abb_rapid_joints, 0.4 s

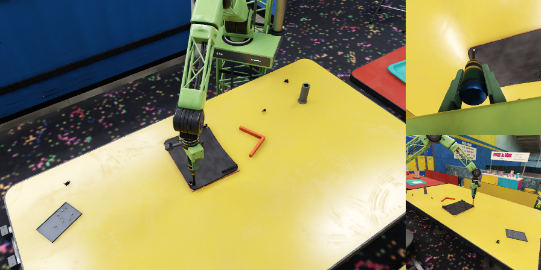R joints -5 49 83 0 47 48, 979 84 909, 0 0 -100, -68 -73 0, 36. Torso joints 630. Base. Camera 1731 430 1971, -63 -25 -73, -34 94 -3
MoveAbsJ [-5.2,49.0,83.4,-0.1,47.3,48.3], vmax, fine, tool0;
g_MoveTo 35.5;
Set_torso [630.1];
Set_base [0.0,0.0,0.0];

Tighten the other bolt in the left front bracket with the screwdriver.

MoveAbsJ [-5.3,49.0,83.4,-0.1,47.4,48.4], vmax, fine, tool0;
g_MoveTo 25.8;
